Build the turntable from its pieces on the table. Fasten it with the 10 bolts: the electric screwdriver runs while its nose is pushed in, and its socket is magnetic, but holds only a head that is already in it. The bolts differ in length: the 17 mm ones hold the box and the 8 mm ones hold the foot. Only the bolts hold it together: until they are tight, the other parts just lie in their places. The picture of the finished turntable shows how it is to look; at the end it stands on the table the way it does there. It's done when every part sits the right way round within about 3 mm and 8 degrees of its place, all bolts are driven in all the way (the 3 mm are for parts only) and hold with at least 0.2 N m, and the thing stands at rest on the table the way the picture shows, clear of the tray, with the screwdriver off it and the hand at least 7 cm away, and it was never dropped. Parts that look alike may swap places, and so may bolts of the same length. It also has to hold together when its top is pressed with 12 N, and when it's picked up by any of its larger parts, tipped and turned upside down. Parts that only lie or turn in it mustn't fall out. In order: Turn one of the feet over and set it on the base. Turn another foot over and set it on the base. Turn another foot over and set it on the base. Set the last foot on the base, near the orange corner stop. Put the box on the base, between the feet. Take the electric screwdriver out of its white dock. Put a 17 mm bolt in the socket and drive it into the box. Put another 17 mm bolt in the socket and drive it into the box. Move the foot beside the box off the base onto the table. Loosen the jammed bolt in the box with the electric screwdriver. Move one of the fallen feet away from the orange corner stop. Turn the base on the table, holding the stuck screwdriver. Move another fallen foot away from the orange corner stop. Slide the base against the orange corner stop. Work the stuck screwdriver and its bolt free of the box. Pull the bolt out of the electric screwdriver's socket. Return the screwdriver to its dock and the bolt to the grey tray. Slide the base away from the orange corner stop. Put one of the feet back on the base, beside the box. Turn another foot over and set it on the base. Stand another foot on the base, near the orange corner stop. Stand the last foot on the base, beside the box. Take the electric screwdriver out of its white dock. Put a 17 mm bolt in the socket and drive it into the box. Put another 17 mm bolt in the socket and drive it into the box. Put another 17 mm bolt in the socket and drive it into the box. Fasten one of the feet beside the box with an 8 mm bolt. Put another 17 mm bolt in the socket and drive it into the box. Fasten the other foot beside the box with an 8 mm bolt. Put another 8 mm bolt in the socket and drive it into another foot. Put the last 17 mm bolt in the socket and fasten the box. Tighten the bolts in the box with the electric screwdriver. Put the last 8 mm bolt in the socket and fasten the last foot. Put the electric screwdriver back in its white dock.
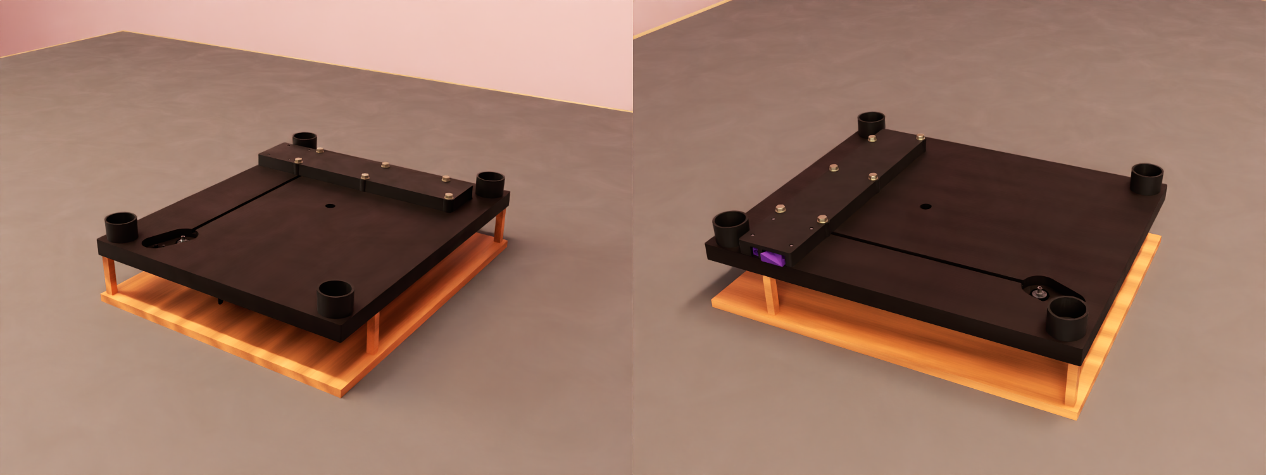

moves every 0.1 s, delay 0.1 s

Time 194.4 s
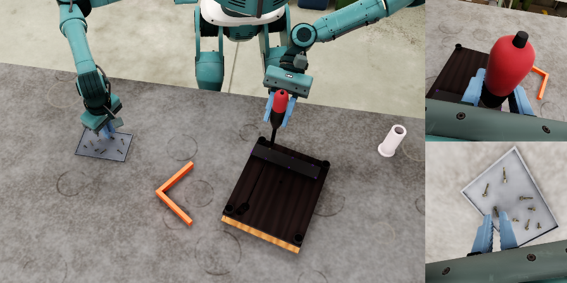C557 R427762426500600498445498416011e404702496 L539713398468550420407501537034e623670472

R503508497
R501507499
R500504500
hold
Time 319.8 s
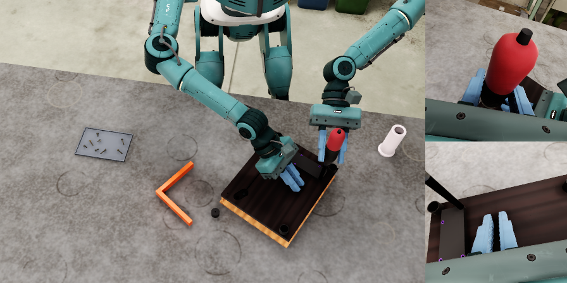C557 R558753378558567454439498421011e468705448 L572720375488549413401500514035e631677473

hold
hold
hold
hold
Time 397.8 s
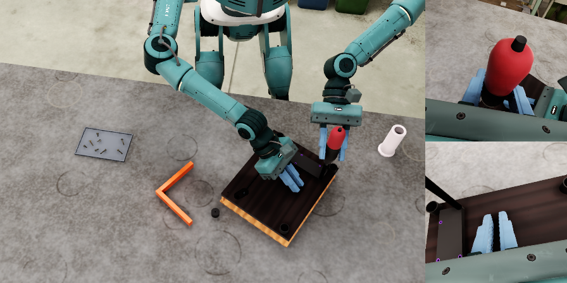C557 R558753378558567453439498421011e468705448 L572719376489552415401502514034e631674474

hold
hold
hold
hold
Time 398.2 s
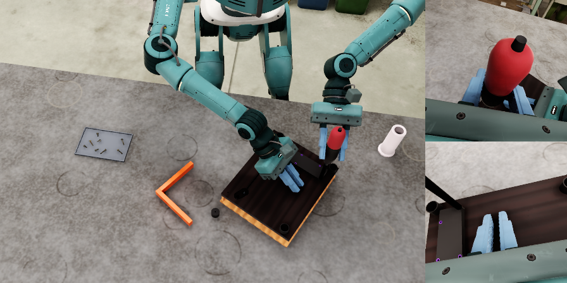C557 R558753378558567453439498421011e468705448 L572719376489552415401502514034e631674474

hold
L499495500
hold
hold
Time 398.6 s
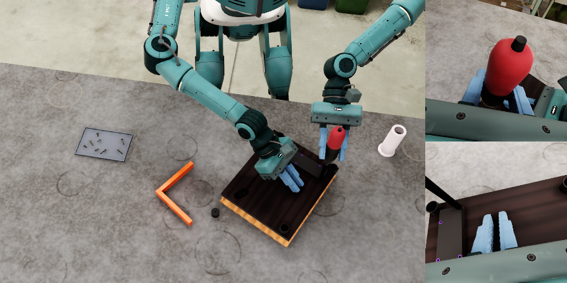C557 R558753378558567453439498421011e468705448 L572719376489552415401502514034e630674474

hold
hold
hold
hold
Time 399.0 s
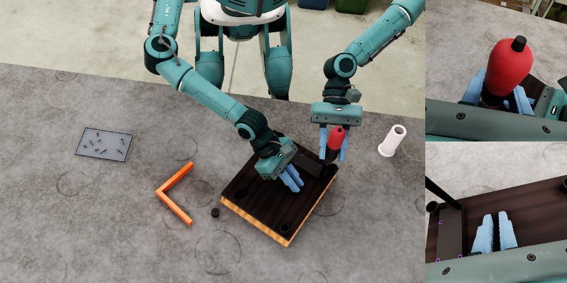C557 R558753378558567453439498421011e468705448 L572719376489552415401502514034e630674474

hold
hold
hold
hold
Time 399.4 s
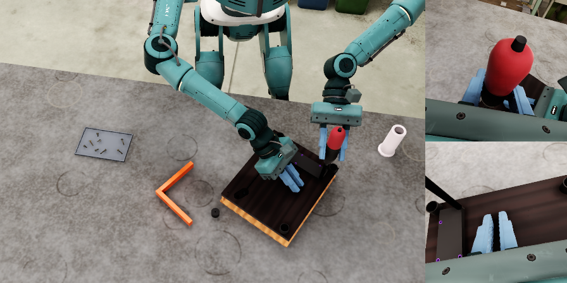C557 R558753378558567453439498421011e468705448 L572719376489552415401502514034e630674474

hold
hold
hold
hold
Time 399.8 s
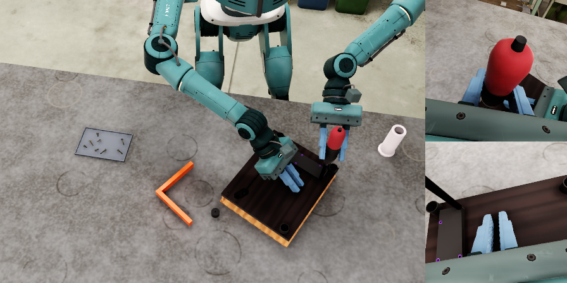C557 R558753378558567453439498421011e468705448 L572719376489552415401502514034e630674474

hold
hold
hold
hold
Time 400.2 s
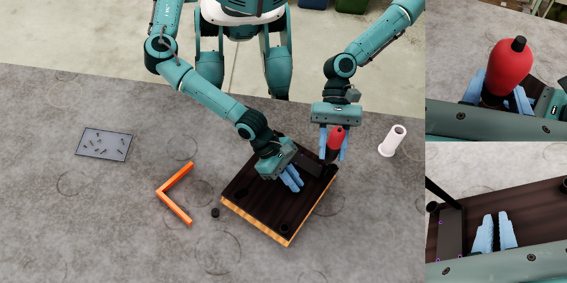C557 R558753378558567453439498421011e468705448 L572719376489552415401502514034e630674474

hold
hold
hold
hold
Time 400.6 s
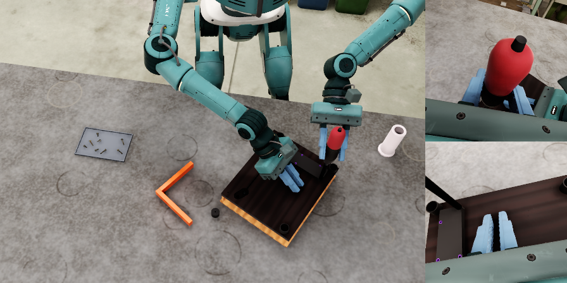C557 R558753378558567453439498421011e468705448 L572719376489552415401502514034e630674474

hold
hold
hold
hold
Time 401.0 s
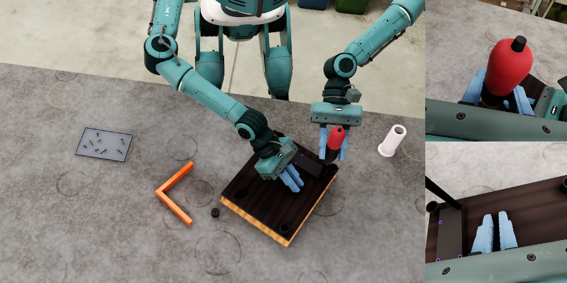C557 R558753378558567453439498421011e468705448 L572719376489552415401502514034e630674474

hold
hold
hold
hold
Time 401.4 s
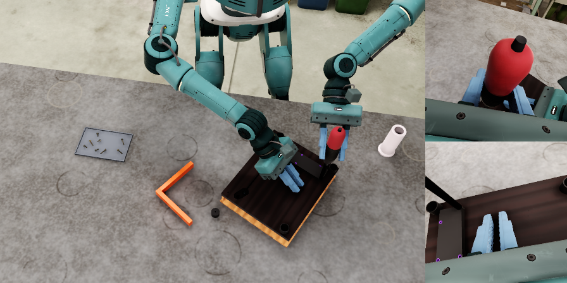C557 R558753378558567453439498421011e468705448 L572719376489552415401502514034e630674474

hold
hold
hold
hold
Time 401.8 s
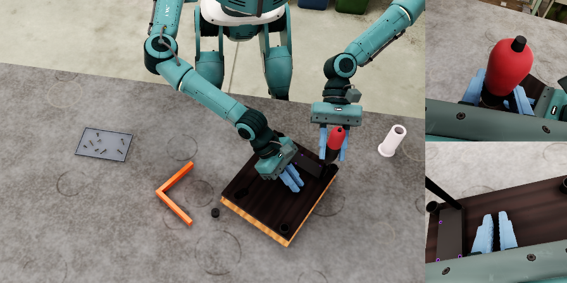C557 R558753378558567453439498421011e468705448 L572719376489552415401502514034e630674474

hold
hold
hold
hold
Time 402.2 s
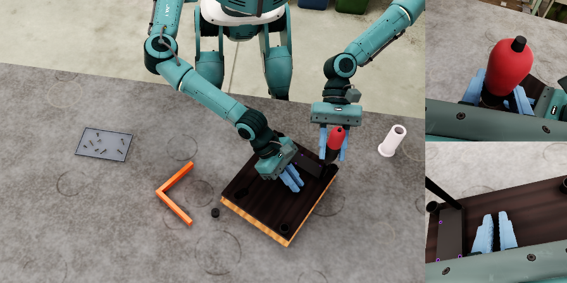C557 R558753378558567453439498421011e468705448 L572719376489552415401502514034e630674474

hold
hold
hold
hold
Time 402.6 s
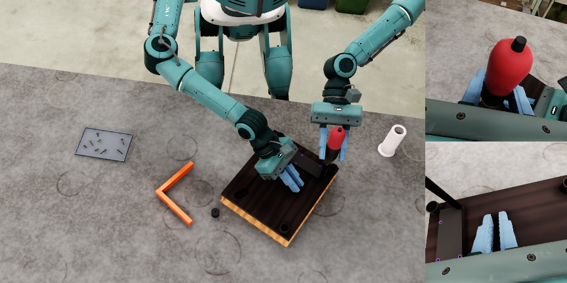C557 R558753378558567453439498421011e468705448 L572719376489552415401502514034e630674474

hold
hold
hold
hold
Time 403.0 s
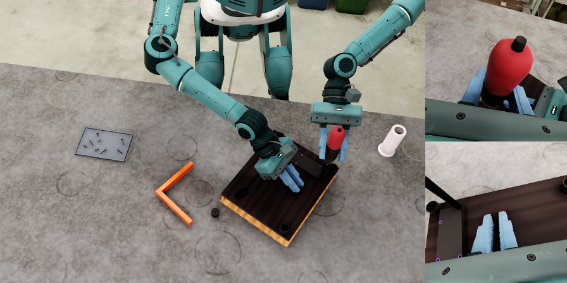C557 R558753378558567453439498421011e468705448 L572719376489552415401502514034e630674474

hold
L500497500
L500498500500500501500
L500499500501500501500
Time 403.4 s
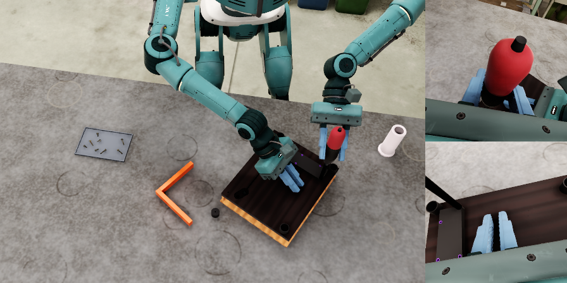C557 R558753378558567453439498421011e468705448 L572719376489552415401502514034e630674474

L500501500
L500501500501500500500
L500502500
hold
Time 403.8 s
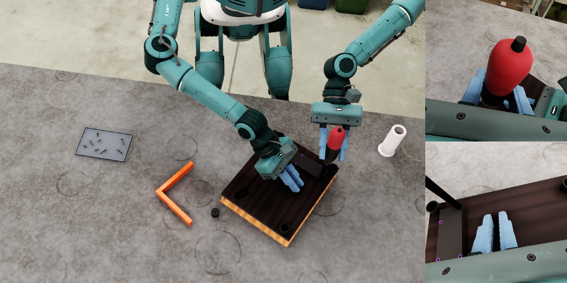C557 R558753378558567453439498421011e468705448 L572719376489552415401502514034e630674474

hold
hold
hold
hold
